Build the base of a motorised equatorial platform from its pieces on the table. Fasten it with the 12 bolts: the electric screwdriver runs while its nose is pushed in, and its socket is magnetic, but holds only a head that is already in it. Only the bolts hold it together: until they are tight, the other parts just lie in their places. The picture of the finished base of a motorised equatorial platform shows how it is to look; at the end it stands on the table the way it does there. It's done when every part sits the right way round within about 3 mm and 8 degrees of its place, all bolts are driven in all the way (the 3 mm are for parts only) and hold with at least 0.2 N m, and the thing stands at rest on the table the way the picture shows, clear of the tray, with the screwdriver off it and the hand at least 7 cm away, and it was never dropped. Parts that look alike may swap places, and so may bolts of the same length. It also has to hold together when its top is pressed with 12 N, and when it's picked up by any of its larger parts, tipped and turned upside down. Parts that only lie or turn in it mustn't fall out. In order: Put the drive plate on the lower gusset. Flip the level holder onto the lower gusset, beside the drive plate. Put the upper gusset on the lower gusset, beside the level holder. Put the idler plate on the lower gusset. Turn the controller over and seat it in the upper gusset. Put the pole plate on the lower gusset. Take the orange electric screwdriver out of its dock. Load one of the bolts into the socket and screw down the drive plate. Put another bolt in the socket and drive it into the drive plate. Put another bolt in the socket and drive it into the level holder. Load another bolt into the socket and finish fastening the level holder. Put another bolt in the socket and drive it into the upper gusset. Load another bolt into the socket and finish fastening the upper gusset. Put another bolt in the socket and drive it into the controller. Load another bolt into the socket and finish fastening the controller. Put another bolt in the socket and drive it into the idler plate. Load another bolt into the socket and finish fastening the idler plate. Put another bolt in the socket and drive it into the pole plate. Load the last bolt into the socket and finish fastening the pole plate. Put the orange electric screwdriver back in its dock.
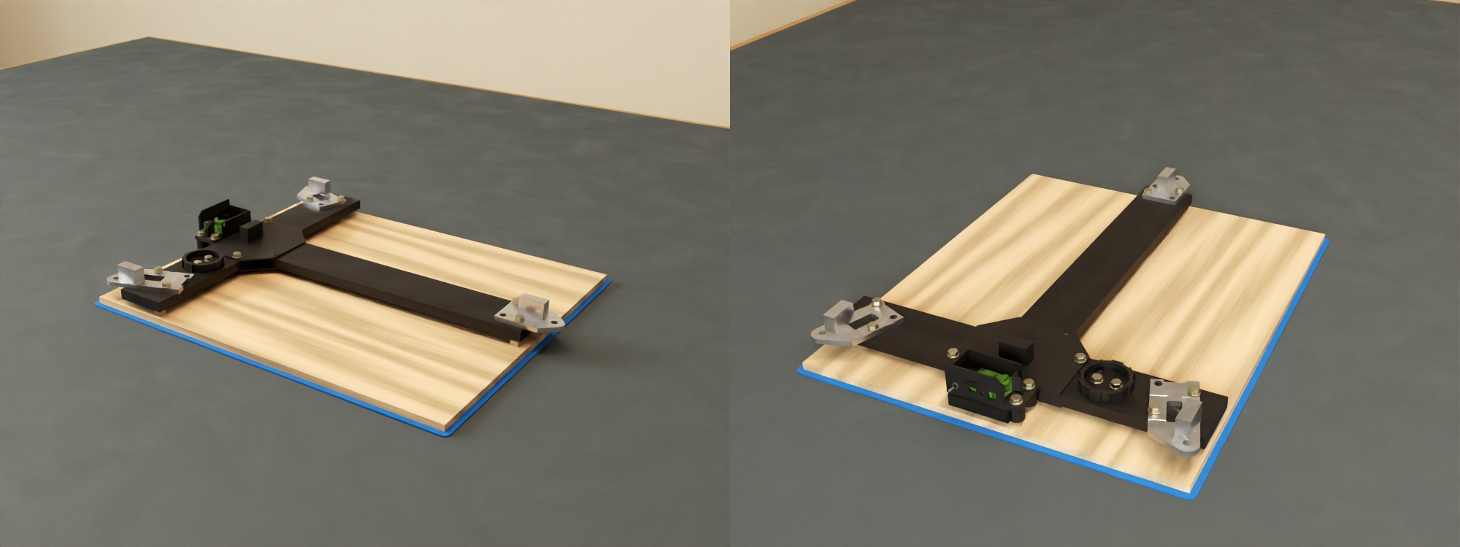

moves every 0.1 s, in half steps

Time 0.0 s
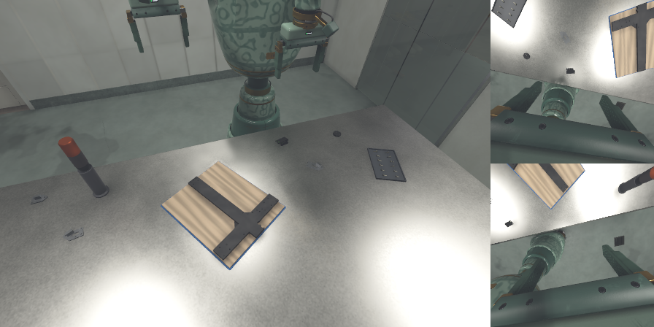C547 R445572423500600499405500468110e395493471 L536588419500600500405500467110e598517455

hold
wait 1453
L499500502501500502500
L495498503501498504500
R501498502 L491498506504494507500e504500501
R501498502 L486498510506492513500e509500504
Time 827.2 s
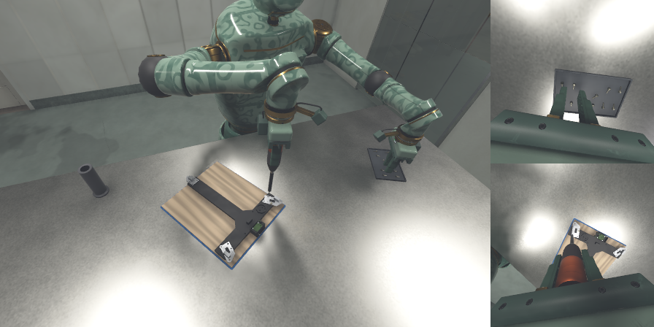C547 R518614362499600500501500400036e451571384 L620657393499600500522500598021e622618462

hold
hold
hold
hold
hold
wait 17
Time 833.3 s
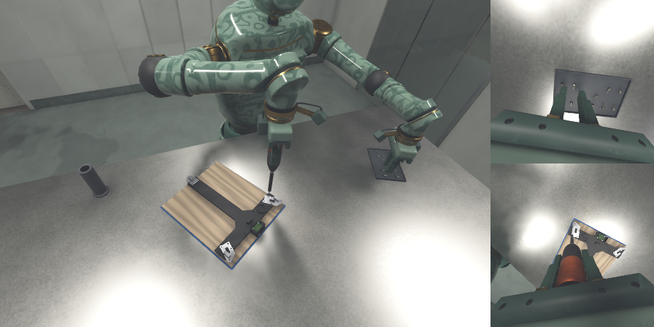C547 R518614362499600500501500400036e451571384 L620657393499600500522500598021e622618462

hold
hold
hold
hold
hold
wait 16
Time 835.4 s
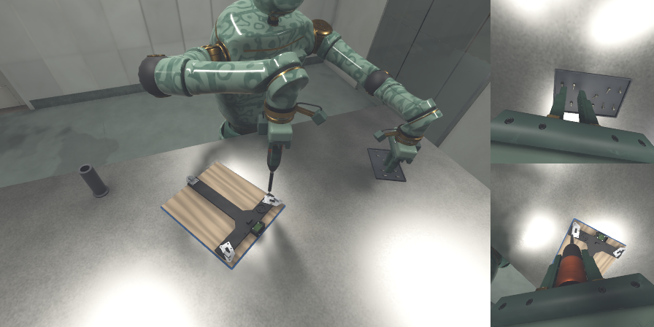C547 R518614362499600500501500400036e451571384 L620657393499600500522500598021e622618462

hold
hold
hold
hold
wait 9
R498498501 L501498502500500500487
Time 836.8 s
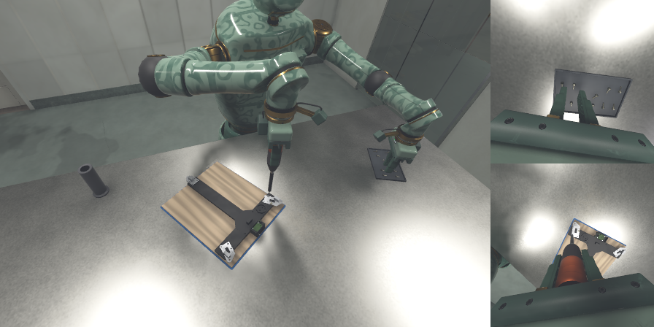C547 R518614362499600500501500400036e451571384 L620657393499600500522500598021e622618462

R498508501
R496518501 L499500502500498500500
R496520501e494506500 L499502502500496500500
R496514501 L501502502500494500500
R497504503 L501502502
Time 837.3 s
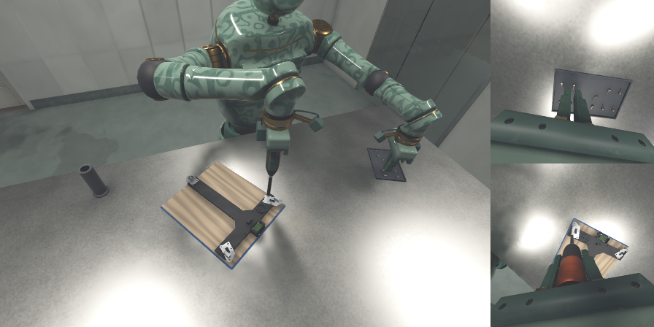C547 R517619362499600500501500400036e449573383 L620658393499600500519500598007e622618462

R497500503 L501504502500496500500
R501496502
R504496501 L499502504500498500500
R501496504 L501506504
R495498505 L501508502498498501500
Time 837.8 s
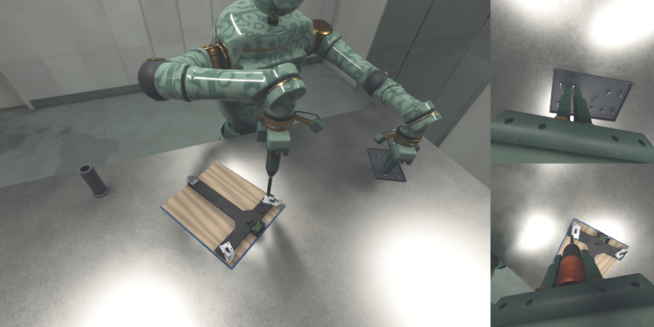C547 R518619362499600500501500400036e450573383 L620659393499600500517500599007e622619463

R496496499 L498508501
R501496496 L498508501
R502498501
R502498508 L501500502499500498493
R498496507
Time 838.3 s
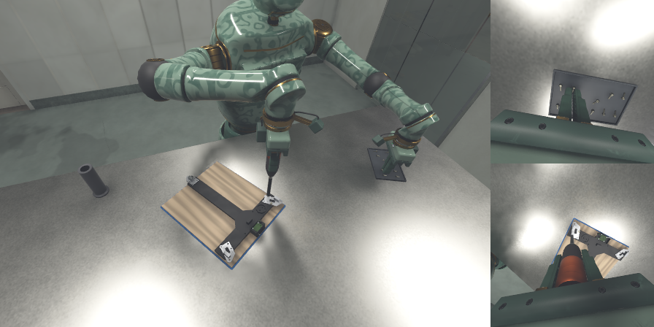C547 R518620362499600499501499400036e450573383 L620661393500600500516500599001e622620463

R494496502 L501498502500500500500
R499496498
R506496498
R503496505
R498498509
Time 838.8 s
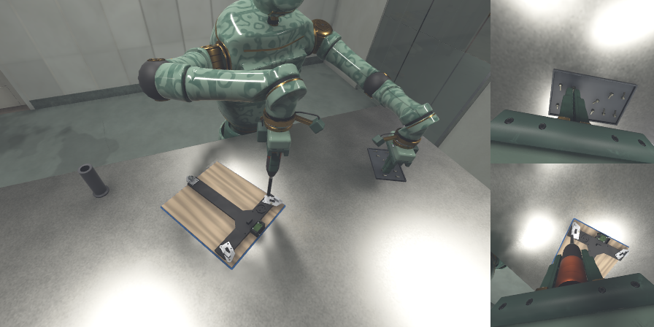C547 R518619362498600500501500400036e450573383 L620661393499600500516500599002e622620463

R497498503
R498500499
R499498498502500499500
hold
hold
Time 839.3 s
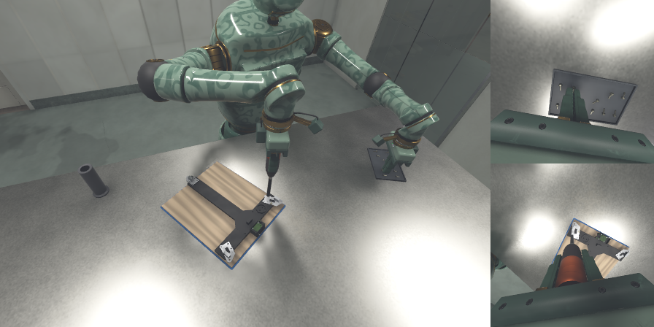C547 R518620362499600500501500400036e449573383 L620661393499600500516500599002e622620463

hold
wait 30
R499500502 L499484502
R499502502 L493470504501498502500
R499504504 L478458512498492509500
R501506504 L460454521496484516500
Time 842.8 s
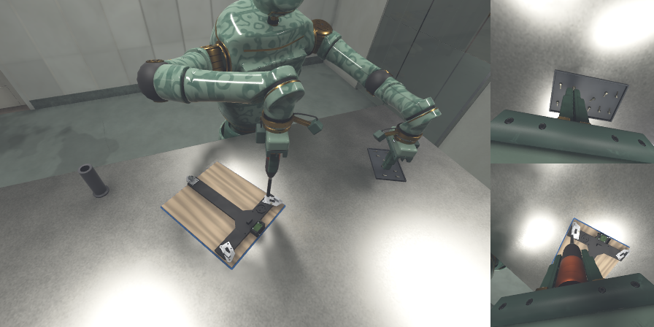C547 R517620362499600500500500400036e449574383 L618656394497600499513502599002e624618464

R501510502 L442460530494474524500
R500512500 L424466535494468533500
L415470539493464535500
L411470540491464538500
L411472540491464538500
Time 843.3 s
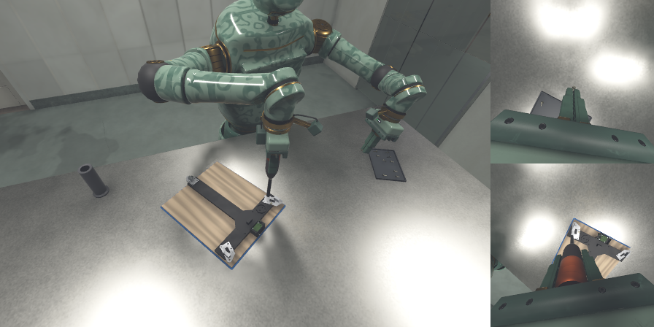C547 R517621362499600500500500400036e449574383 L597646403472595486482509598002e632619474

L413476538491464538500
L411480538491464538500e506548544
L413484540491464538500
L421488538493466535500
L432490531494472531500
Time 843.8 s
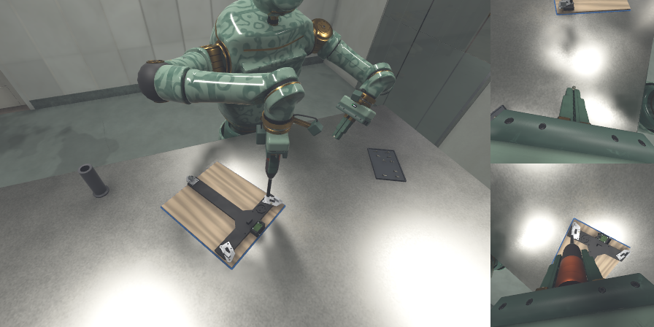C547 R517621362499600500500500400036e449574383 L573641413451580465447505585002e634631486

R500508500 L450490522496480522500
L467492515495486514500
L484496509
R499508502 L494498502
hold
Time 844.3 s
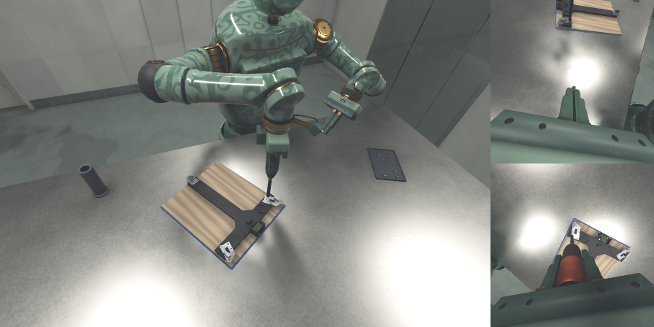C547 R517622362499600499500499400036e449574383 L566640417447573457438501578002e633635490

hold
hold
R500508500
hold
hold
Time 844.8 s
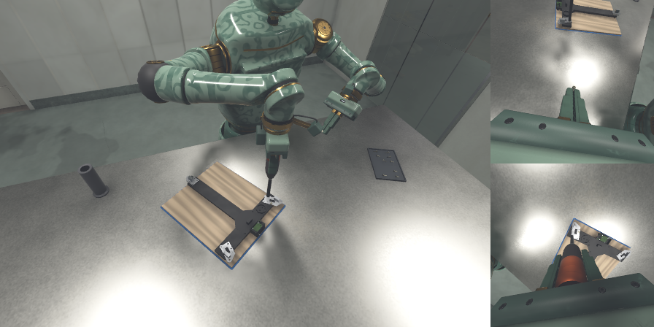C547 R517622362499600500500500400036e449574383 L565640417447573457438501578002e633635490

hold
hold
hold
hold
hold
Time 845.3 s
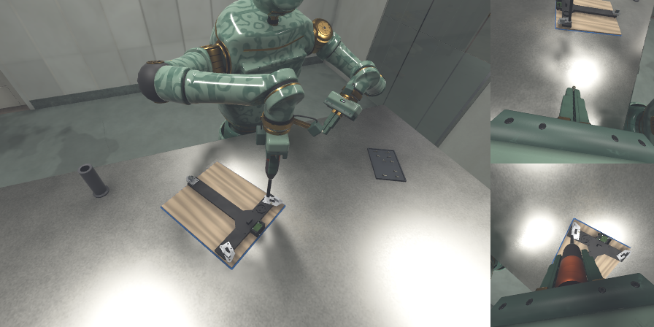C547 R517622362499600500500500400036e449574383 L565640417447573457438501578002e633635490

hold
R498508501
hold
hold
hold
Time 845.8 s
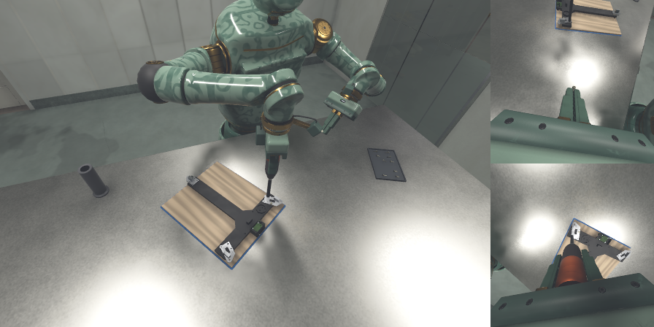C547 R517622362499600500500500400036e449574383 L565640417447573457438501578002e633635490

hold
R499508502
hold
R500508500
hold
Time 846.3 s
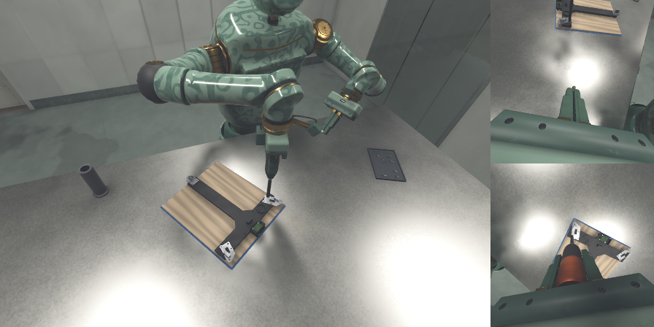C547 R517622362499600500500500400036e449575383 L565640417447573457438501578002e633635490

hold
hold
R499508502
hold
hold
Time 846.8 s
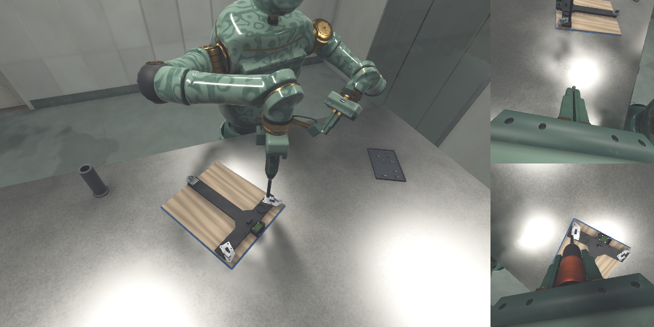C547 R517622362499600499501499400036e449575383 L565640417447573457438501578002e633635490

R500508500
hold
hold
hold
hold
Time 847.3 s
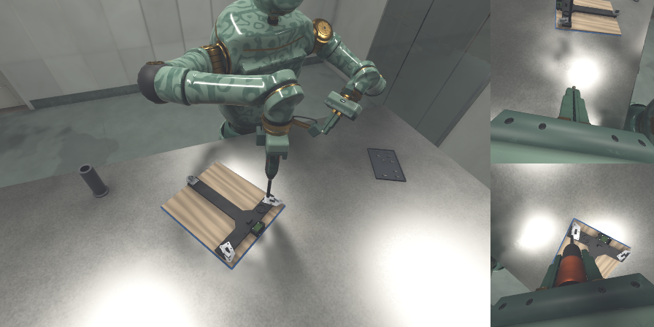C547 R517622362499600500501500400036e449575383 L565640417447573457438501578002e633635490

hold
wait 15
R501500502
R499488502
R501470502
R501446502
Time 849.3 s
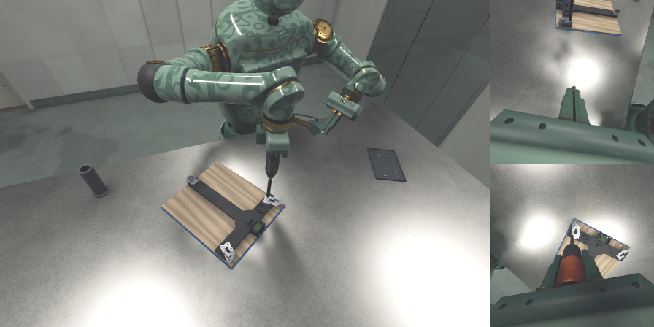C547 R518620362499600500501500400036e449573383 L565640416447573457438500578002e634635490

R507436512503504497500
R522446529508508492500
R537460546515514488500
R548470564522518482500
R555476574525520479500
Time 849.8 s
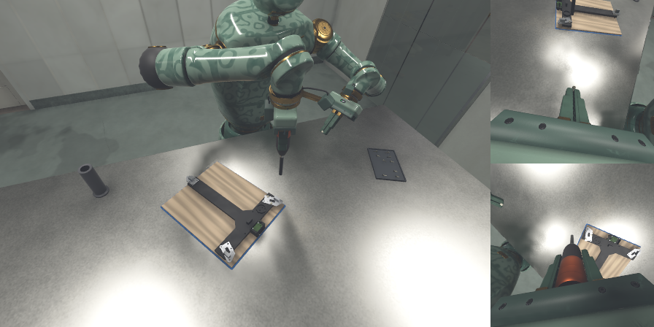C547 R525607371509599511491511401036e452567385 L566640417447573457438501578002e633635490

R561482579527522478500
R564490578527522478500
R564496578527522476500
R560500575527522476500
R554502568525520479500e498516494
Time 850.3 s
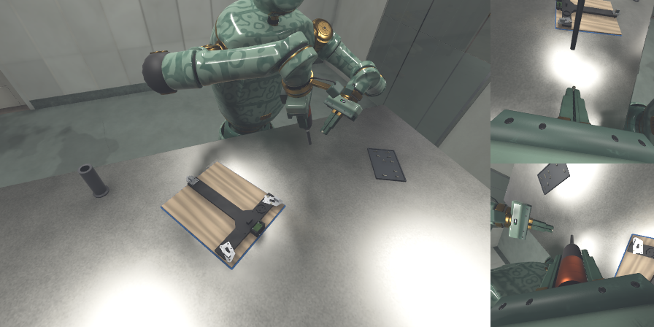C547 R543605392533589530476539411036e453570384 L565640417447573457438501578002e633635490

R544500556522516482500
R531498539515512488500
R518498522508508492500
hold
hold
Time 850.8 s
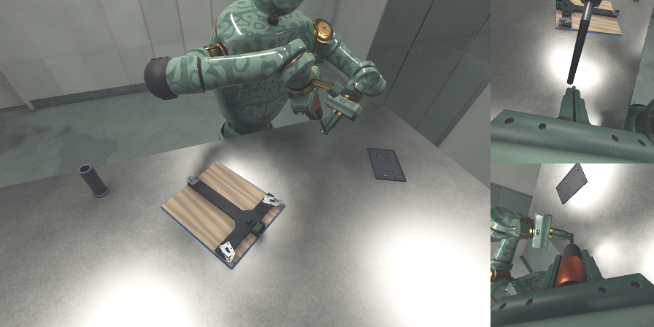C547 R551605401545581536472551419036e454572383 L565640417447573457438501578002e633635490

hold
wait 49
R499498502
R495500505
R492502508
R492504510
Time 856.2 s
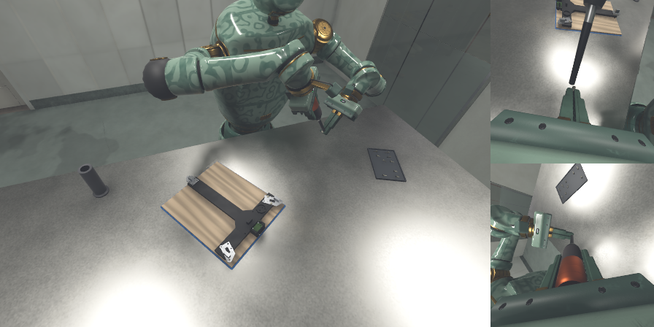C547 R550606402545581536473551419036e453572383 L565640417447573457438501578002e633635490

R494504510
R498504509 L501498502
R502506506
R499504504
R499502504
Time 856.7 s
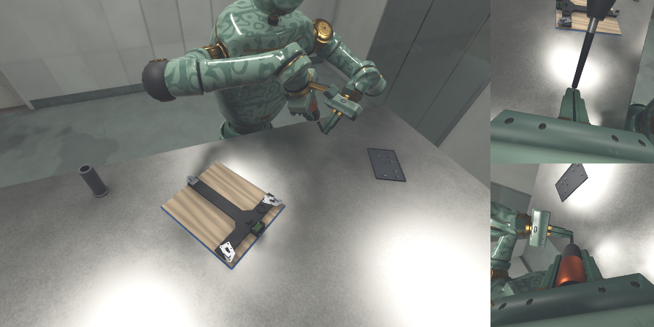C547 R549608404546581536473551419036e452573383 L566640417447573457438501578002e634635490

R502500506
R503498505
R505498503
R504500499
R500502500
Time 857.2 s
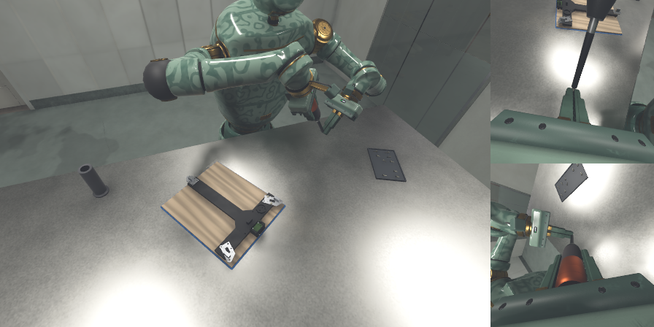C547 R550608404545582536472551419036e453573383 L566640417447574457438501578002e634635490

R496502501 L496496501
R497500503
R497498505499496498500
R501498504492486494500
R503498503486472487500
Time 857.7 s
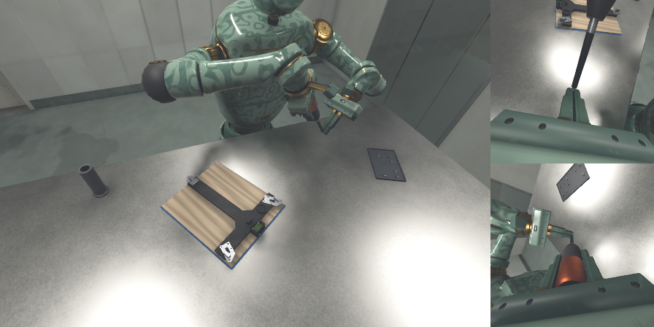C547 R549608404546581536477550416036e452574382 L566640417447573457438501578002e634635490

R502500501478456481500
R501500502470444475500e504520493
R500498500467440471500 Le496506499
R500498500470442473500
R501496502468442473500
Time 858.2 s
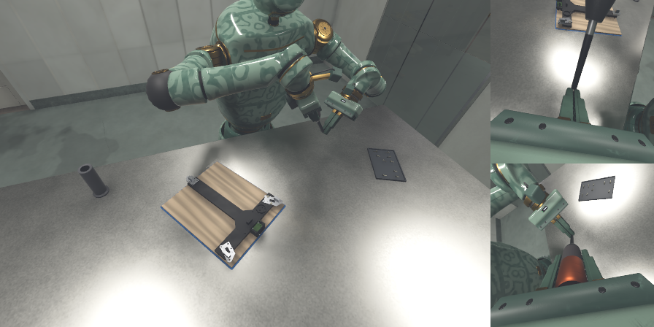C547 R549608403545581537531525408036e454579381 L566639417447573457438501578001e633636490

R501500502467440471500
R502498499470442473500
R501498502475452478500
R499498504497492497500
R499498502521534515500
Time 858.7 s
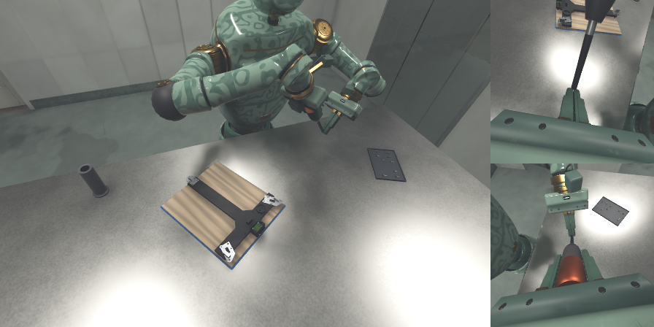C547 R549609403545581537567497426036e455584379 L566640417447573457438501578001e633636490

R499498502531554523500
R499498502534558526500
R499496504534558526500
R499496504529552523500
R499496502516528512500
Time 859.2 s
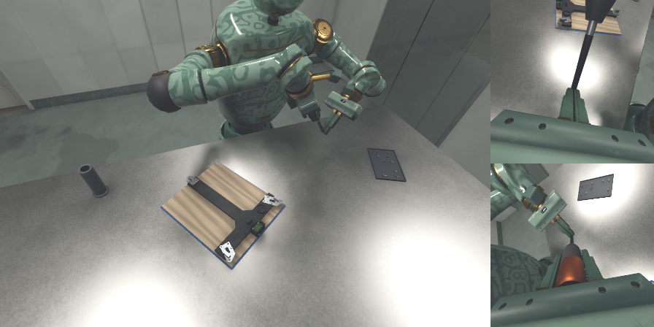C547 R549609404545581537517532407036e453579381 L566640417447573457438501578001e633636490

R499498502502504501500
R499498502499496498500
hold
hold
hold
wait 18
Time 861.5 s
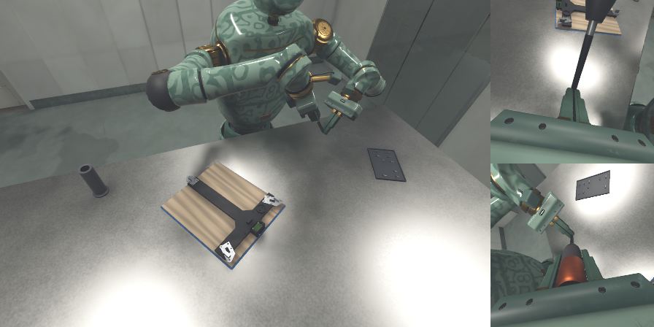C547 R549609404545581537516533407036e453578381 L566640417447573457438501578002e633636490

L500500500500500500520
hold
hold
hold
hold
hold
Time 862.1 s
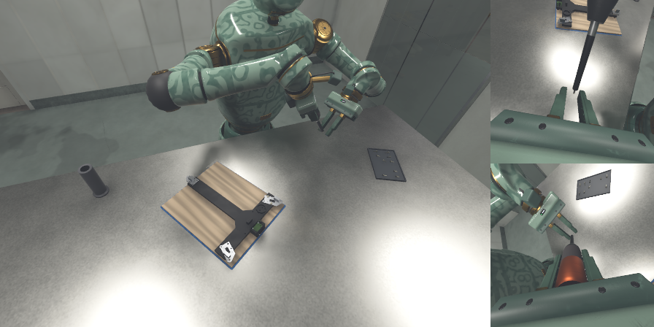C547 R549609404545581537516534407036e453579381 L566640417447573457438500578022e633636490

hold
hold
hold
hold
hold
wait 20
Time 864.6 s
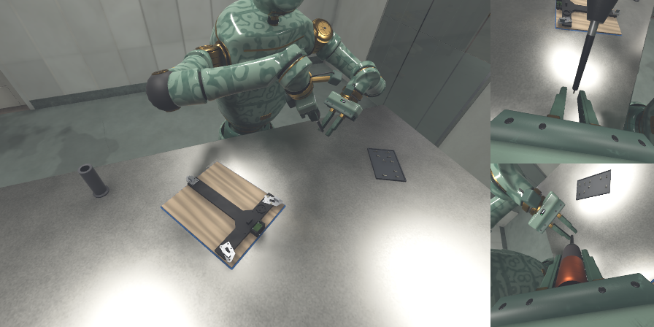C547 R549609404545581537516534407036e453579381 L566640417447573457438500578022e633636490

hold
hold
hold
hold
hold
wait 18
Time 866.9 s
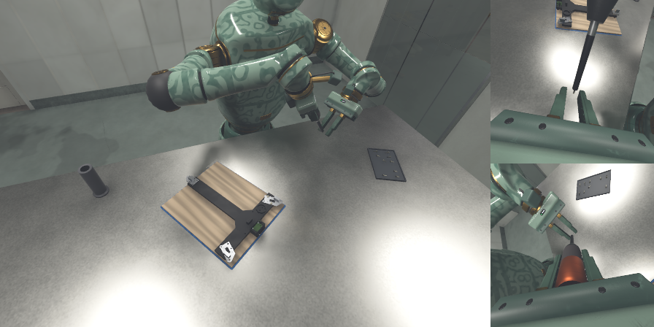C547 R549609404545581537516534407036e453579381 L566640417447573457438500578022e633636490

hold
hold
hold
hold
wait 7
Re505522495
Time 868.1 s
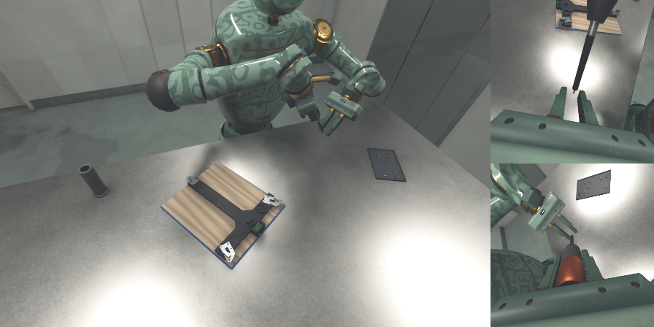C547 R549609404545581537516534407036e453579381 L566640417447573457438500578022e633636490

Re510542489
Re513546488
Re516546490
Re515540494
hold
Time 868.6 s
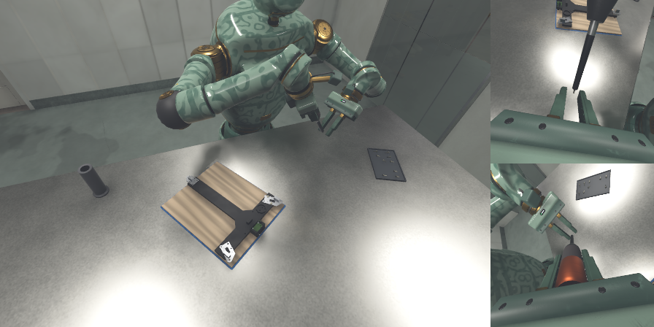C547 R549608404545581537516534407036e457590378 L566640417447573457438501578022e633636489

hold
hold
R500498500
hold
L499498502
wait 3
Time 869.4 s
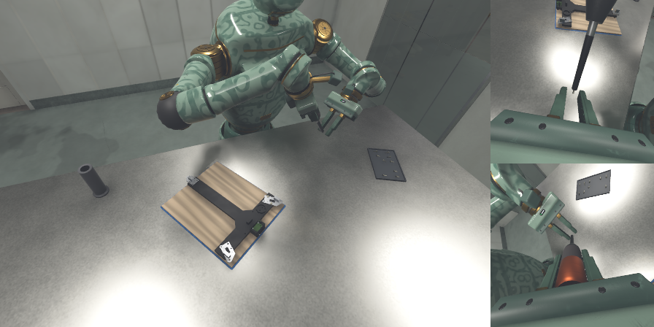C547 R549609404545581537516534407036e457591378 L566640417447573457438500578022e633636490

hold
R495492497 L503496503501498502500
R487484491498500501500 L512488507504494501500
R477478477495500503500 L524484506511486501500
R463482454490502511500 L537490500522472504500
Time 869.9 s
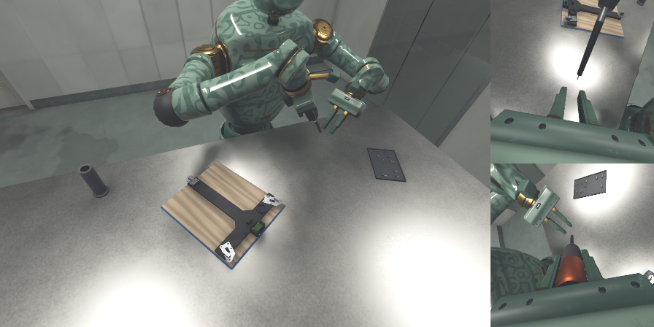C547 R546606400543583535515532406036e456589379 L570638417449575458431495573022e635633490

R451488434486504518500 L548496493531460508500
R444490424485504523500 L549500491538452509500
R443492420483502523500 L549502491539448508500
R440494417481504524500 L554504492542448509500
R441498419481504524500 L554504492539448508500
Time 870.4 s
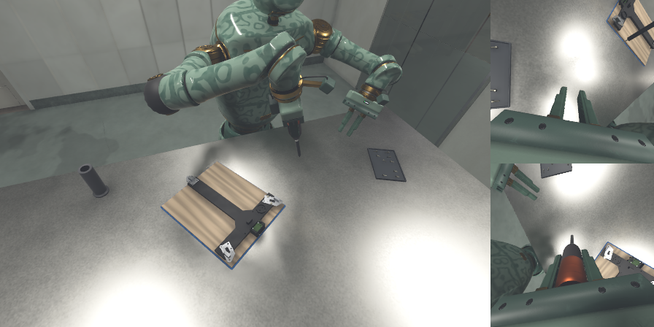C547 R530604378525595520506519402036e452581381 L584638414461586467409468526022e640621490

R441506419481504524500 L552504492537444507500
R441512419481504522500 L552506494535444505500
R443512418481502524500 L554506494533442501500
R446512421483502523500 L554508494533442499500e502470491
R453518432484504519500 L552512494529442499500
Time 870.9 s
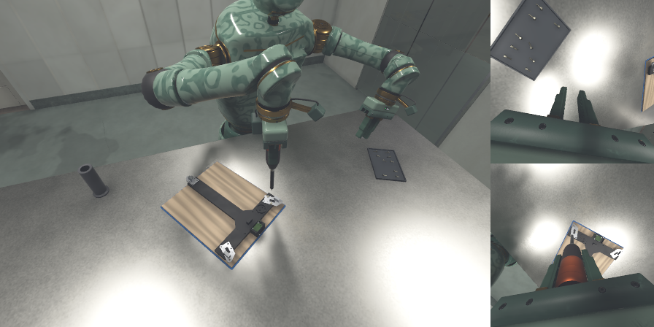C547 R515608355505600504501504400036e451578382 L599641411473594478413467464022e642610488

R464526450488502516500 L552514494526440497500
R480528472 L550516495524438496500
R494524491497500503500 L550518493521436494500
R498512499 L552516492521436492500
L552514492518438491500
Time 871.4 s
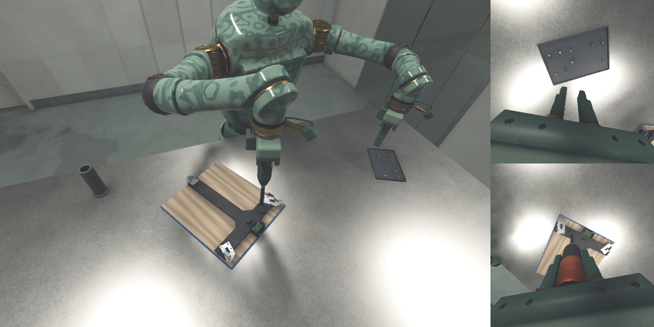C547 R512615350499600500500500400036e450581381 L615646408488599488450484415022e642603485

R499496502 L550514495516438490500
L550518495516438490500
L547526496516442490500
L536532496512454493500
L518534497507474496500
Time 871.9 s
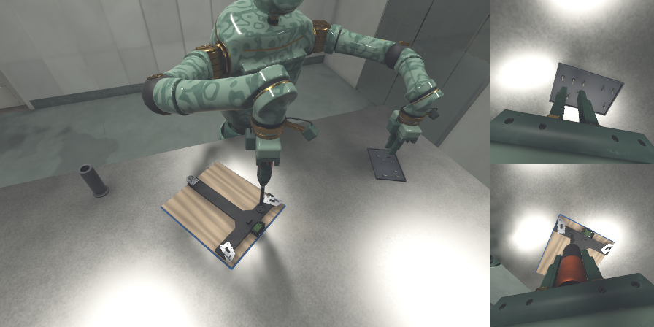C547 R512615350499600500500500400036e450581381 L628654407500600500498500400022e640600480

L504528501501490498500
L501512502
hold
hold
hold
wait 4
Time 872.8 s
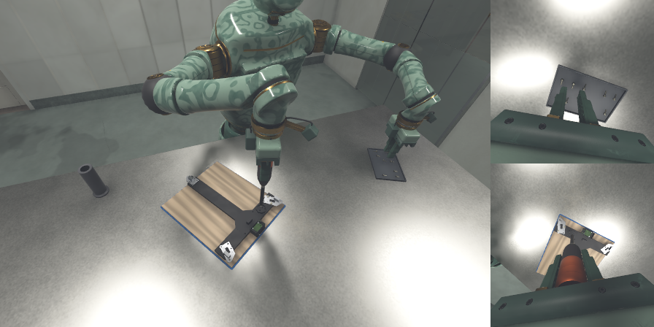C547 R512615350499600500500500400036e450581381 L628657407500600500500500400022e639601480

hold
hold
hold
hold
hold
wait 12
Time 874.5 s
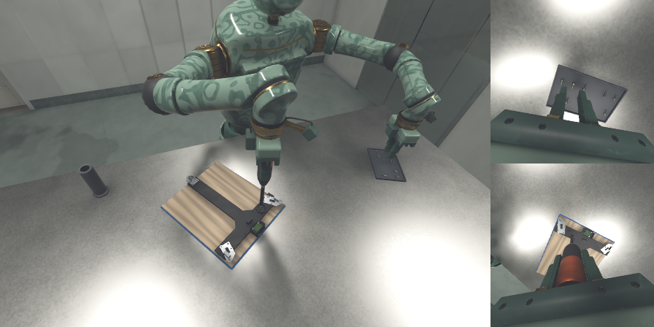C547 R512615350499600500500500400036e450581381 L628657407500600500500500400022e639601480

hold
hold
hold
hold
hold
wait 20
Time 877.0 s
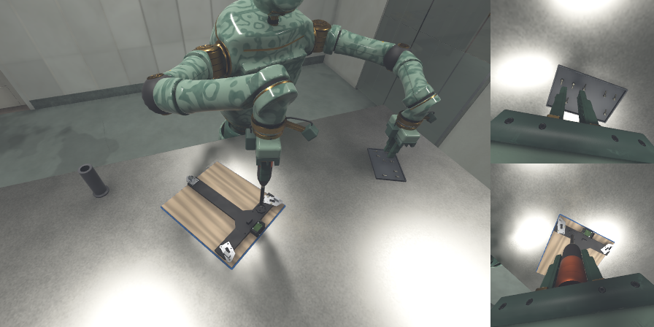C547 R512615350499600500500500400036e450581381 L628657407500600500500500400022e639601480

hold
hold
hold
hold
hold
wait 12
